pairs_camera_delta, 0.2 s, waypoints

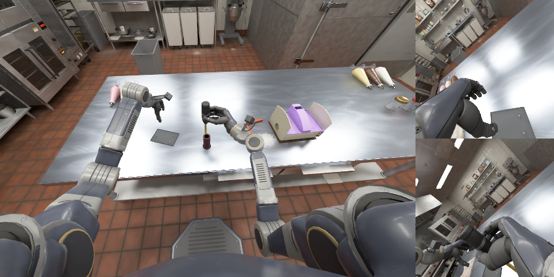R -5 -104 606, -98 -13 14, 19 -80 56, 30, tips 16 27 124, 21 71 125, 4 71 125, -13 70 121, -28 69 109. L -243 -126 720, 0 59 80, 7 80 -59, 69, tips 15 -4 124, 21 -89 125, 4 -89 125, -12 -90 121, -28 -91 109. Base. Camera 676, 0 -59 -80

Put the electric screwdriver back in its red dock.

R: position x=+0 y=+0 z=-1 grip=-15 thumb thumb_x=+2 thumb_y=+27 thumb_z=-9 index index_x=+0 index_y=-16 index_z=-4 middle middle_x=+0 middle_y=-8 middle_z=-3 ring ring_x=+0 ring_y=-2 ring_z=-1 little little_x=+0 little_y=+1 little_z=+0 | L: position x=+0 y=+0 z=+0 grip=+1 thumb thumb_x=+0 thumb_y=+0 thumb_z=+0 index index_x=+0 index_y=+0 index_z=+0 middle middle_x=+0 middle_y=-1 middle_z=+0 ring ring_x=+0 ring_y=+0 ring_z=+0 little little_x=+0 little_y=+1 little_z=+0 | base forward=+0 left=+0 turn_left=+0.0
